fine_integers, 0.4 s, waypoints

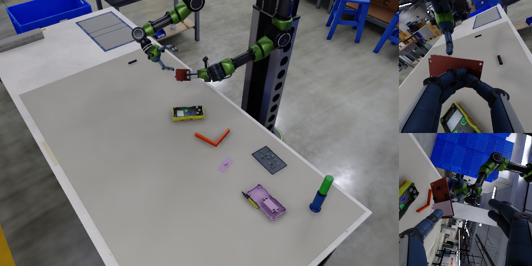R 478 -131 1014, -42 91 0, -31 -14 94, 84, tips 0 -51 146, 12 50 147, -12 49 147. L 436 -43 947, 38 -83 -41, -86 -15 -48, 0, tips 0 7 145, 12 -6 146, -12 -6 146. Base. Camera 1230 1131 1995, -41 -56 -73, -81 59 0
47794,-13128,101362,8376,-20165,-21762,8364,0,-5102,14559,1152,4999,14692,-1152,4944,14671,43592,-4315,94669,15795,-18024,14904,0,0,673,14474,1151,-609,14585,-1152,-575,14565,0,0,0

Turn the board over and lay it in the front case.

47788,-13126,101373,8376,-20162,-21765,8408,0,-5101,14547,1151,5036,14690,-1152,4981,14669,46657,72,89778,16495,-23432,9670,0,0,-31,14173,1152,-17,14363,-1152,3,14358,-1,6,1
